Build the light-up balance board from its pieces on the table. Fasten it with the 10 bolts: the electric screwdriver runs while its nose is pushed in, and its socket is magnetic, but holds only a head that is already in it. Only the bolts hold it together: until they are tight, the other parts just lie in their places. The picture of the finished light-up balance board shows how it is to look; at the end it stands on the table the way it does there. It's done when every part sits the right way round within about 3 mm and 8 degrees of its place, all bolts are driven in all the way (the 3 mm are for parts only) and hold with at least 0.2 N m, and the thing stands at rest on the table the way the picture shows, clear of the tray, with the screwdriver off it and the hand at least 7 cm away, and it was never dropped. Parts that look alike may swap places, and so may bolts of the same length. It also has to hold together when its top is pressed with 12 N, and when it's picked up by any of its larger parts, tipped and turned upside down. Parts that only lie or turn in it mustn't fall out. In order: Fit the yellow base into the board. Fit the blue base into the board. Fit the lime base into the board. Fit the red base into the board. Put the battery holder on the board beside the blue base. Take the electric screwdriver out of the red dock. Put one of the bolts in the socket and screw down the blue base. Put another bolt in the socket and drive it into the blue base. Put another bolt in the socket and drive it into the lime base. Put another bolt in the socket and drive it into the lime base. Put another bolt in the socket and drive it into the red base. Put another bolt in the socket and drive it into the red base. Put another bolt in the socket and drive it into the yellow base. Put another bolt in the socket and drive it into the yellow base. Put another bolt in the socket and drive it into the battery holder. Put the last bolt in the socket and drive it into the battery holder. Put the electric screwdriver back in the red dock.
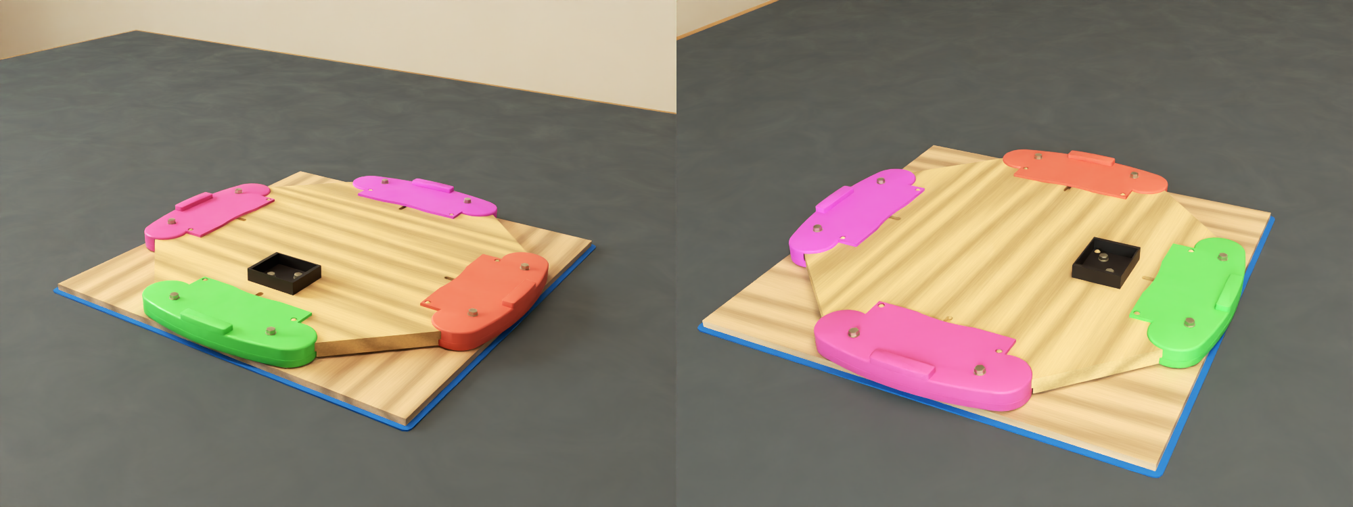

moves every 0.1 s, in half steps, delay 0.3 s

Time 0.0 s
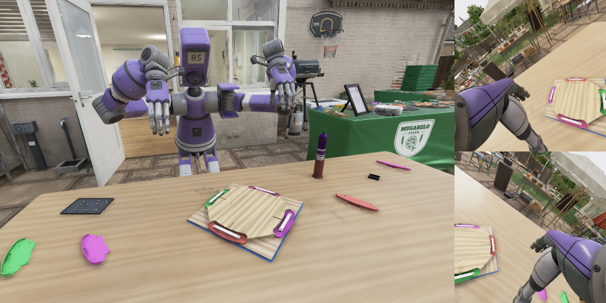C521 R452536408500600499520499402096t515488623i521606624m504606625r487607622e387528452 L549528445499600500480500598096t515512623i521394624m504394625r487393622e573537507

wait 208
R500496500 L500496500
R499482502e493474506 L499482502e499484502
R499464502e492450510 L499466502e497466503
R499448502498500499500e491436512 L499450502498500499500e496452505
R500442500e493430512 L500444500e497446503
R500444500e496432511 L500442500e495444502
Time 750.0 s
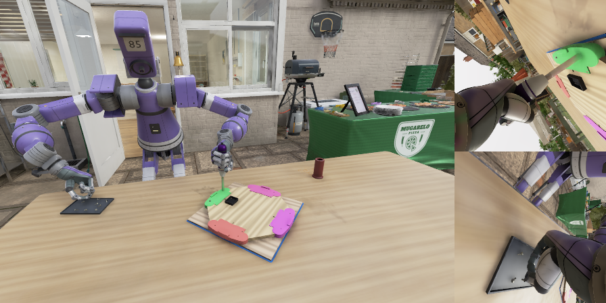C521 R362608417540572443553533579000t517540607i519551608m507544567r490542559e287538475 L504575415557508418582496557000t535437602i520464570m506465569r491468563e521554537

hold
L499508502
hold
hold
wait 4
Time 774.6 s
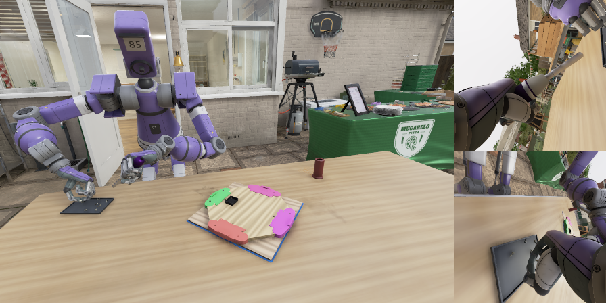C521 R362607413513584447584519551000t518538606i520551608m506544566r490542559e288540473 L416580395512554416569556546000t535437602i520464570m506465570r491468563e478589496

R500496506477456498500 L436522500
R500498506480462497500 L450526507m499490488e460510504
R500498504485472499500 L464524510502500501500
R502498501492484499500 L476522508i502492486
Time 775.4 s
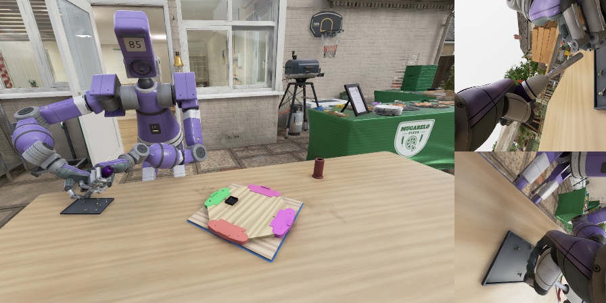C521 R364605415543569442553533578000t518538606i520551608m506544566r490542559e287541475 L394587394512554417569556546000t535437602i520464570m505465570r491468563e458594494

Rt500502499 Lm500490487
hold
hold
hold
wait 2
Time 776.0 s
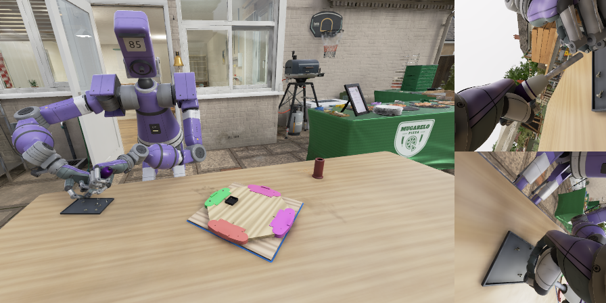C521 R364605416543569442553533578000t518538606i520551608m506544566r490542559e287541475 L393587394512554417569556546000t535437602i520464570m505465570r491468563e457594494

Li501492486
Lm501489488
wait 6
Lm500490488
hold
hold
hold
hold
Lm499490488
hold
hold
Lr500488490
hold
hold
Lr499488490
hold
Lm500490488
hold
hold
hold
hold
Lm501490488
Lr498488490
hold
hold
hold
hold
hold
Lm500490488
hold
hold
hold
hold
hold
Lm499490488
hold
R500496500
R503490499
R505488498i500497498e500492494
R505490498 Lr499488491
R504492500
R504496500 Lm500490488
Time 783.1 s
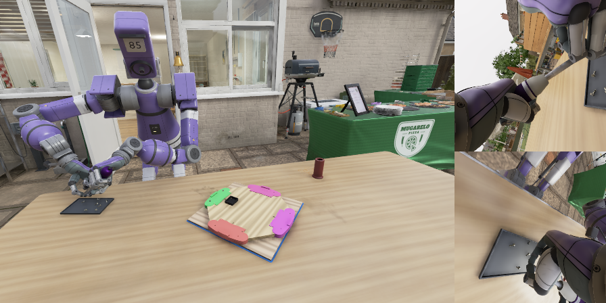C521 R365603415531566432559543569000t518538606i519551607m506544566r490542559e286538475 L394588395521563425566548558000t535437602i520464570m505465570r491468563e454594493

R501496496532470489500i501496498 L489490494471528510500
R501496496532472489500 L489488496469528510500m500490488
R501498498522480491500 L490492498478520507500
R500498500510490495500
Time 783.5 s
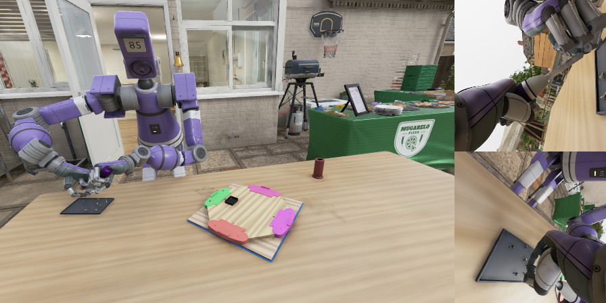C521 R365603415545575451548526584000t518538606i519551608m506544566r490542559e289541471 L392586393504548412570561536000t535437602i520464570m505465570r491468563e459595495

R502498501496504500500 L501500503505494498500m501490488
R506498502483516506500 L507504505517484494500
R505498504475522510500 L509508505526478493500
R502498505473522509500i500497498 L508510507529476492500
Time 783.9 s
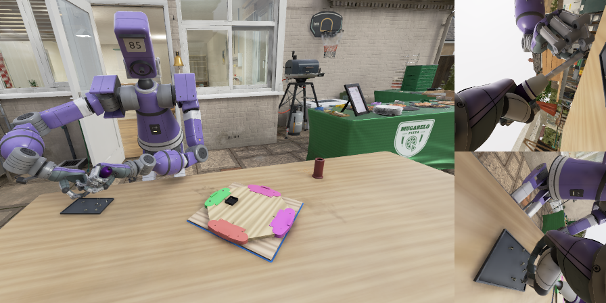C521 R365603415555578470537510593000t518538606i520551608m506544566r490542559e294544465 L390584392490534407571569517000t535437602i520464570m505465570r491468563e460596497

R503498503476520506500 L506508507524478492500e488492487
R504496501483514504500 L504504506518484492500
R504496500490508503500 L500502504510490495500
L499502502
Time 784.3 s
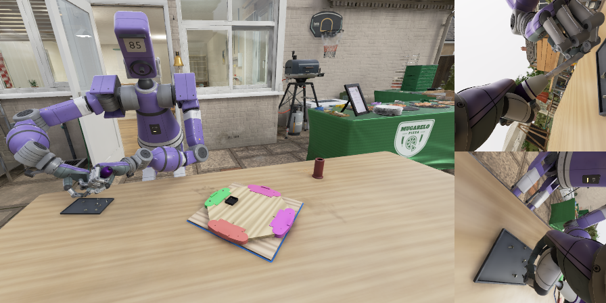C521 R366603415545575452547525584000t518538606i520551608m506544566r490542559e290542470 L392586393503548412570562536000t535437602i520464570m506465570r491468563e460595495

R498500499 L499502502
R496504500 Li501492486
R493508502
R490510505
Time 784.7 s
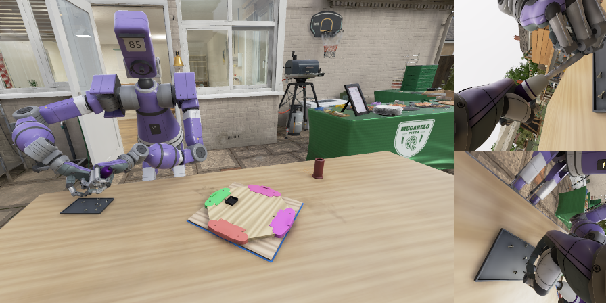C521 R366602415540572443553533578000t519538606i519551608m506544566r490542559e288540473 L393587394510555417569556546000t535437602i520464570m506465570r491468563e459594493

R485512505 Lr499488491
R485512505 Lm500490487
R486512503
R488512504
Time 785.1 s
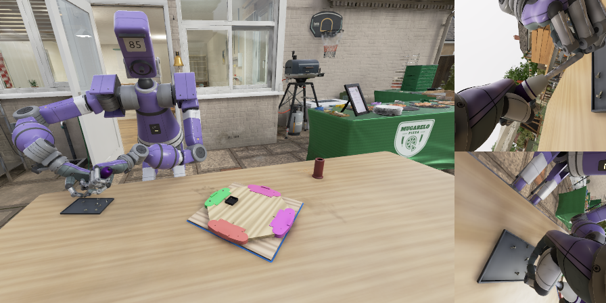C521 R364604416540571443553533578000t517538606i519551608m506544566r490542559e287540474 L393588394511554417569556546000t535437602i520464570m506465570r491468563e458594494

R492508504
hold
hold
hold
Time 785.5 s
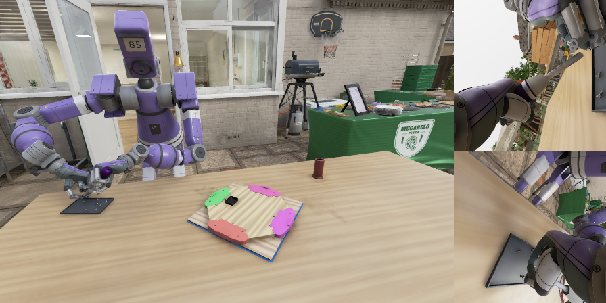C521 R362607416540572443553533578000t517538606i519551608m506544566r490542559e286539476 L393587394511554417569556546000t535437602i520464570m506465569r491468564e458594494

hold
hold
Lm499490488
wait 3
R505496498499498497500 Lr500488490
R510492495498498495500
R510492495 Lm500490488
R508494496499500497500
hold
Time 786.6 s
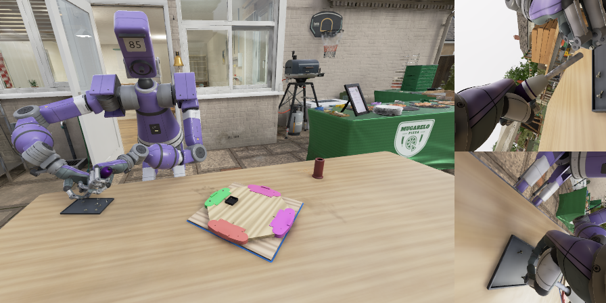C521 R362606416542571443552533579000t517538606i519551608m506544566r490542559e287540475 L393587394511554417569556546000t535437602i520464570m505465570r491468563e458594494

R500498500498500499500t501503499 Lr499488490
Lm501490488
R500498500
hold
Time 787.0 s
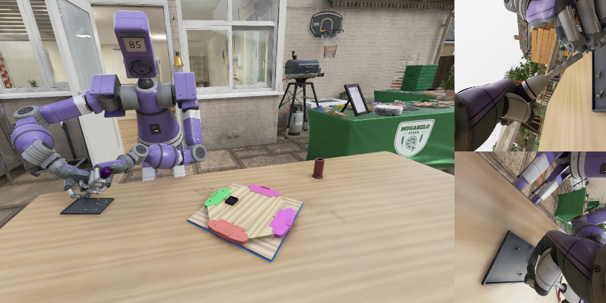C521 R364605415543570442553533578000t517538606i519551608m506544566r490542559e287540475 L393587394511554417569556546000t535437602i520464570m505465570r491468563e458594494

hold
Lr498488490
hold
hold
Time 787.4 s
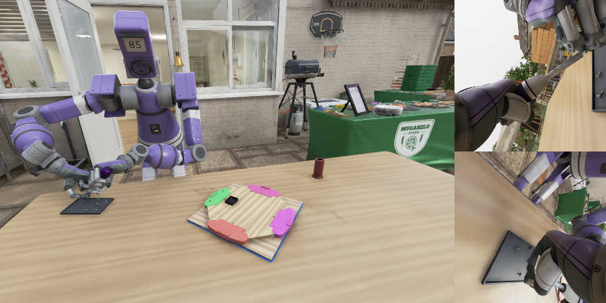C521 R364605415543569442553533578000t517538606i519551608m506544566r490542559e287540475 L393587394511554417569556546000t535437602i520464570m506465570r491468563e458594494

Lm500490488
hold
hold
hold
hold
hold
hold
Lm499490488
hold
hold
hold
hold
hold
Lm500490488
hold
Lr499488490
Lm501490488
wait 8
Lr500488491
Lm500490488
hold
hold
hold
Lr499488490
hold
Lm499490488
hold
Lr498488490
hold
hold
hold
hold
R501498503499498497500 Lm500490488
R505494504496496492500
R507492505492494488500
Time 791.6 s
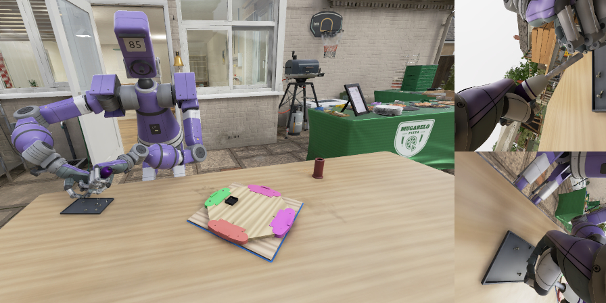C521 R364605415543569442553533578000t517538606i519551608m506544566r490542559e287540475 L393587394511554417569556546000t535437602i520464570m505465570r491468563e458594494

R506494502490494488500 Lm501490488
R504494500492496488500
R503496497
hold
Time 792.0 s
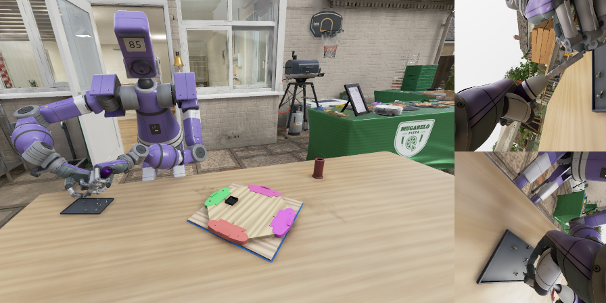C521 R365603416549564441552533579000t517538606i519551608m506544566r490542559e286539477 L393587394511554417569556546000t535437602i520464570m505465570r491468563e458594494

R503498499t500503498
R503498499
R503498499
R503498499501500503500 Lr499488491
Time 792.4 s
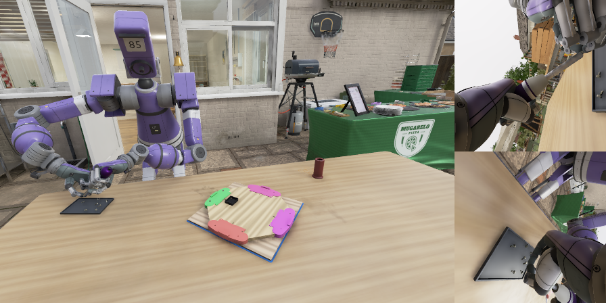C521 R365603416552561440553533578000t518538606i519551608m506544566r490542559e286540477 L393587394511554417569556546000t535437602i520464570m506465570r491468563e458594494

R504496500504502506500
R504496500505504508500
R504496500507504511500 Lm500490488
R503496499508504512500e506494485
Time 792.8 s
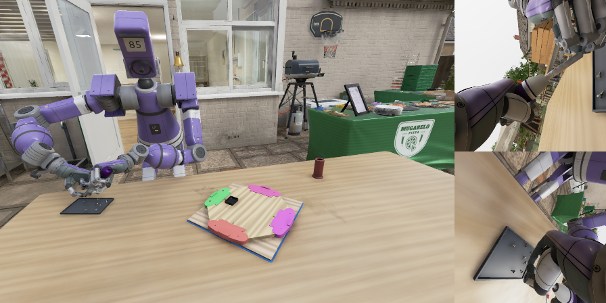C521 R366602415550563440552533579000t518538606i519551608m506544566r490542559e286540476 L393587394511554417569556546000t535437602i520464570m506465570r491468564e458594493

R503496499507504509500
R500498500501508509500 L499502502504496500500
R502500501490514509500 L502504505515488495500
R502502501479520509500 L505504508522480491500
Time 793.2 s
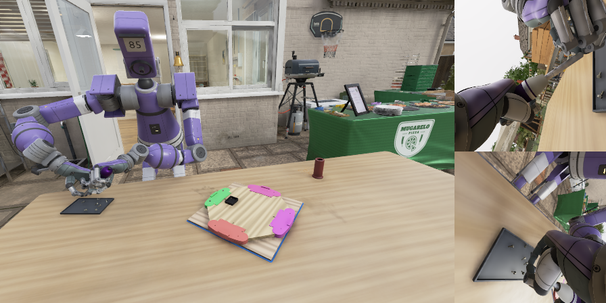C521 R366602415544569442552533579000t518538606i519551608m506544566r490542559e287539474 L393587394511555417569556546000t535437602i520464570m506465570r491468564e458594493

R503502503475524510500 L507506511527476491500
R503500503476522508500 L507506511524476492500
R504500501485512505500 L504504508517486496500r500488490
R502500501497502501500 L499500502504498500500
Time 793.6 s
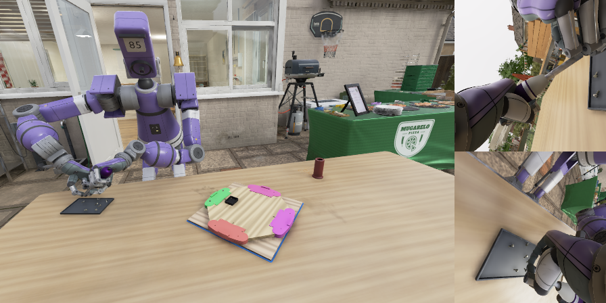C521 R366603415531564430559545567000t518538606i519551608m506544566r490542559e285537477 L395589396522564426565547560000t535437602i520464570m506465570r491468564e453594491

R499500497514488497500 L495496496488510504500
R497498497524478492500 L489492494476520506500
R499498497530472488500 L490492492471526508500m499490488
R499498497530472488500 L490490492469528510500
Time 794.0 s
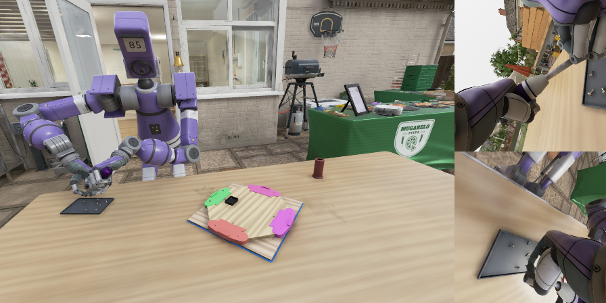C521 R366602415528562427560548564000t518539605i519550607m506544566r490542559e285537477 L395589396524566429564544563000t535437602i520464570m506465570r491468563e452594491

R499496497530472488500 L490490492471526510500r499488490
R499496497532472489500 L489490494471526510500
R500498496529472490500 L491488495471526510500
R499498497527476491500 L491490496473524509500r498489490
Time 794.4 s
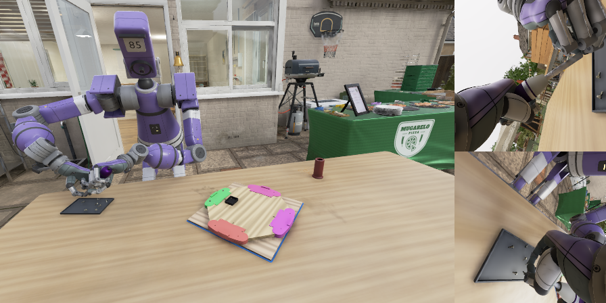C521 R366603416545573449549528583000t518539605i519550607m506544566r490542559e288540472 L392587394507550414570559539000t535437602i520464570m505465570r491468563e459595494

R499498497517484494500 L494494498483516506500m500490488
R500498500503498499500 L497500501497504501500
R501500503487512506500 L506504502512490496500
R501500503478520509500 L509506505522480491500
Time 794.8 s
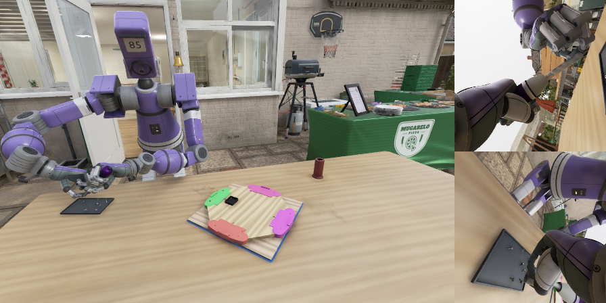C521 R366603416557577471536509593000t518539605i519550607m506544566r490542559e294544465 L390584392490534406570569517000t535437602i520464570m505465570r491468563e459596498

R501500503473524509500 L511508506527476491500m501490488e507486477
R501500503476522508500 L508508507527478491500
R504498501481518506500 L507506505522482493500
R504498501486512503500 L505504504515488495500
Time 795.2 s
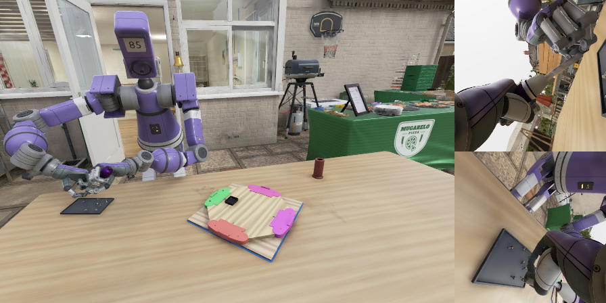C521 R366603416549575454546523586000t518539605i519550607m506544566r490542559e290541470 L392586393502545411570563533000t535437602i520464570m505465570r491468563e460595495

hold
Lr499488491
R497502501
R495506502
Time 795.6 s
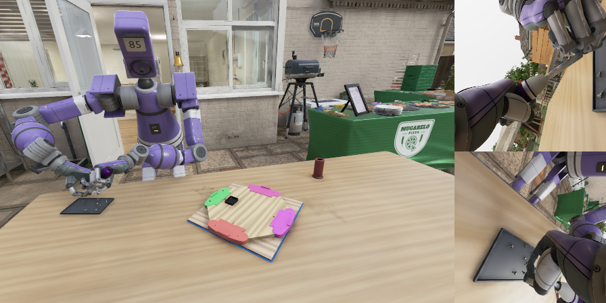C521 R366602415542570443553533578000t518539606i519550607m506544566r490542559e288539473 L393587394511554417569556546000t535437602i520464570m506465570r491468563e459594493

R490510505 L499500502
R487512506
R485512507
R483512506t501503499
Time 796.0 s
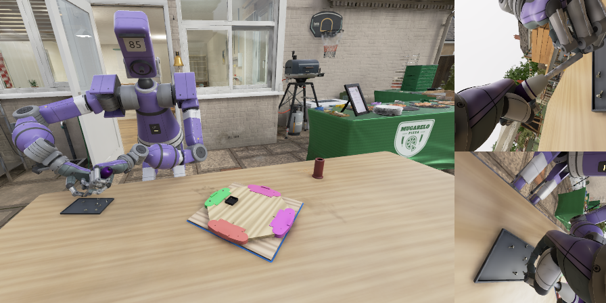C521 R366603416542570442553533578000t518539605i519550607m506544566r490542559e287539474 L393588394511554417569556546000t535437602i520464570m506465570r491468563e459594493

R485510505 Lm500490487
R490508503
hold
R499502502
